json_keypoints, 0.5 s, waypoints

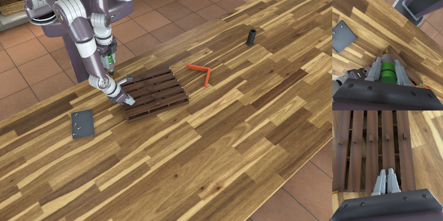R 444 6 60, 1 53 -85, 100 0 1, 8. L 289 -15 182, 1 0 -100, -50 87 0, 33. Base. Camera 1247 -292 1022, -54 33 -77, 51 86 1
{"right": {"points": [443.2, -57.3, 162.2, 429.7, 6.3, 60.4, 457.9, 6.3, 60.5]}, "left": {"points": [288.8, -14.5, 301.9, 276.2, 8.5, 181.8, 302.6, -37.6, 182.0]}, "base": [0.0, 0.0, 0.000]}

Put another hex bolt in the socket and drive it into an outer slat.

{"right": {"points": [443.4, -57.0, 162.4, 429.4, 6.5, 60.5, 458.5, 6.5, 60.7]}, "left": {"points": [289.2, -14.2, 302.2, 284.5, -5.3, 182.1, 295.1, -23.8, 182.3]}, "base": [0.0, 0.1, 0.000]}
